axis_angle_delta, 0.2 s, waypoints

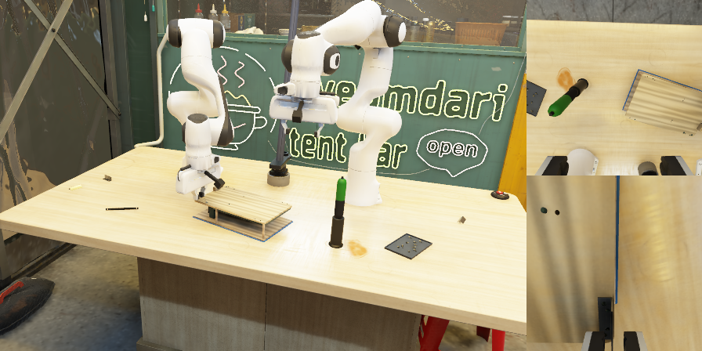R 461 -171 95, 0 0 -100, 96 -28 0, 16. L 517 198 380, 0 0 -100, 3 -100 0, 77. Camera 1814 462 717, -90 -27 -34, -29 96 3

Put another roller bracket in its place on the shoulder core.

right position: 0.3 -1.6 1.3; rotation: 0.36 0.88 -0.31 0.1
left position: -0.5 2.9 -1.6; rotation: -0.17 0.13 0.98 4.1; gripper: 7.9
